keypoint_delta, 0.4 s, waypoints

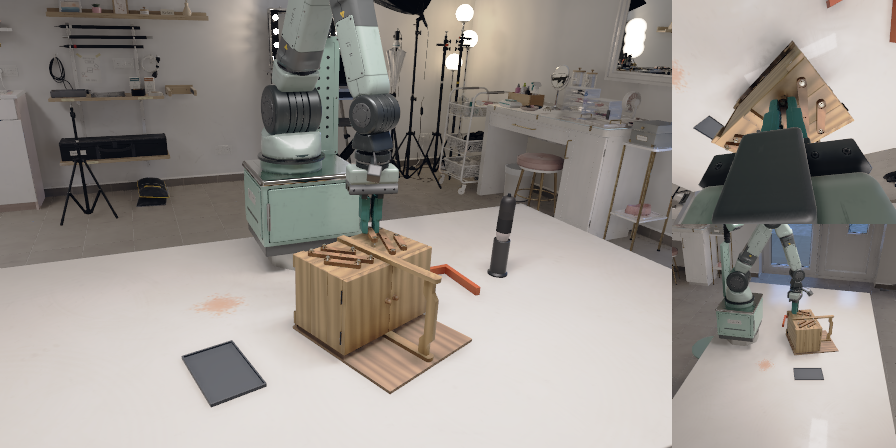R 74 362 952, 0 100 0, 99 0 16, 12. Camera 549, 1 35 94, 100 -2 0

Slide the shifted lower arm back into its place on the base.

R502500500506500501494500499
